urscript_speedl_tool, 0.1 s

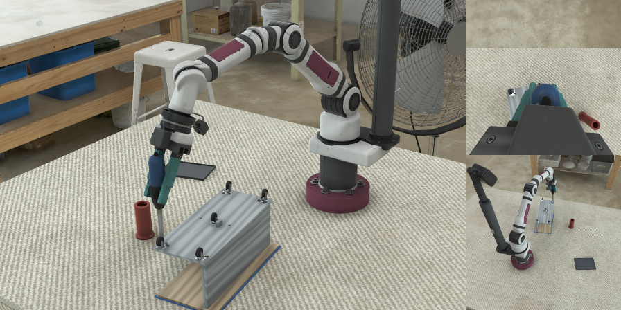R -176 641 1247, -31 91 -28, -71 -3 70, 32. Camera 887, -1 41 91, 100 3 0

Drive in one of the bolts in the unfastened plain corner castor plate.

speedl(in_tool([-0.008, -0.004, 0.013, -0.05, 0.05, -0.02]), a=5)
rq_move(254)
